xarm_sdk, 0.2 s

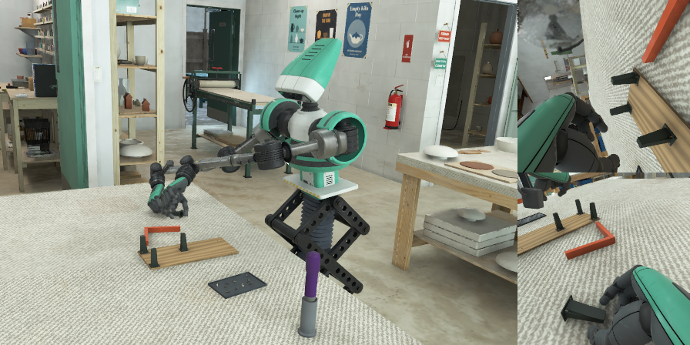R 539 -248 14, -41 58 -71, 81 58 0, 18, tips 16 24 125, 16 71 126, 6 43 74, -10 40 66, -21 39 60. L 622 75 123, -3 82 -58, -100 -2 2, 20, tips 15 -23 125, 15 -71 126, 6 -44 74, -10 -40 66, -21 -39 60. Base. Camera 1165 1543 686, -49 -84 -25, -87 49 5
right.set_servo_cartesian([539.1, -248.4, 13.5, -179.8, -45.1, 125.4])
right.set_gripper_position(163)
right.move_thumb(15.8, 23.5, 124.6)
right.move_index(15.5, 70.6, 125.6)
right.move_middle(6.4, 43.3, 74.3)
right.move_ring(-9.6, 40.2, 65.7)
right.move_little(-21.4, 39.3, 59.8)
left.set_servo_cartesian([622.2, 75.3, 123.1, 178.3, 54.8, -90.2])
left.set_gripper_position(173)
left.move_thumb(14.8, -22.7, 124.7)
left.move_index(15.4, -71.0, 125.7)
left.move_middle(5.8, -43.6, 74.0)
left.move_ring(-9.5, -39.9, 65.9)
left.move_little(-21.2, -39.2, 59.8)
base.move(0.0, 0.0, 0.0)

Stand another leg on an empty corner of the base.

right.set_servo_cartesian([538.8, -248.3, 13.8, -179.8, -45.1, 125.4])
right.move_thumb(15.3, 23.7, 124.5)
right.move_index(15.2, 70.9, 125.7)
right.move_ring(-9.6, 40.2, 65.8)
right.move_little(-21.2, 39.3, 59.1)
left.set_servo_cartesian([622.6, 75.1, 122.9, 178.2, 54.8, -90.3])
left.set_gripper_position(172)
left.move_thumb(15.0, -22.4, 124.7)
left.move_index(14.9, -71.0, 125.6)
left.move_middle(5.7, -43.5, 74.0)
left.move_ring(-9.6, -39.9, 66.1)
left.move_little(-21.0, -39.2, 59.8)
